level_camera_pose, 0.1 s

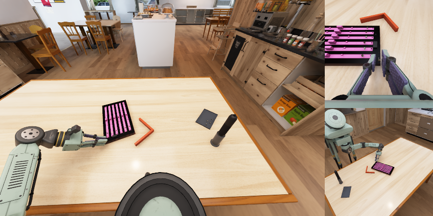R -313 517 279, 72 63 31, 39 1 -92, 15. Base. Head -2 45. Camera 558, 0 71 71, 100 0 0
R422629320572563531539501408015 B500500500 E500500

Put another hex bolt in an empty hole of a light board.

R421630319583543536539501408015
